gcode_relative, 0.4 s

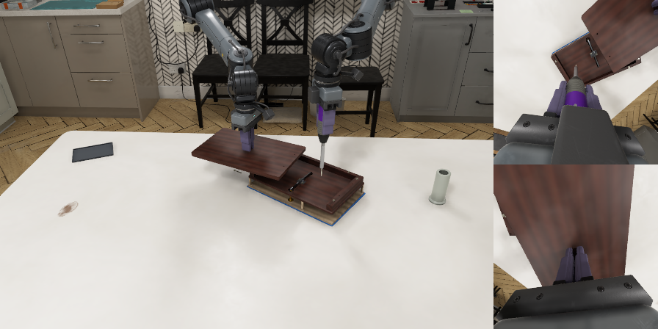R 166 -27 141, 0 0 -100, 99 -14 0, 7. L 197 216 263, 0 0 -100, -83 -55 0, 35. Base. Camera 1220 436 812, -77 -34 -54, -38 92 -5

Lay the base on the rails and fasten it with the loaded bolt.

T1 G91 G1 X0.0 Y0.0 Z0.0 A0.0 B0.0 C0.0 S0.0
T2 G91 G1 X0.0 Y0.0 Z0.0 A0.0 B0.0 C0.0 S25.0
M100 (base) -1.7 14.0 -0.7
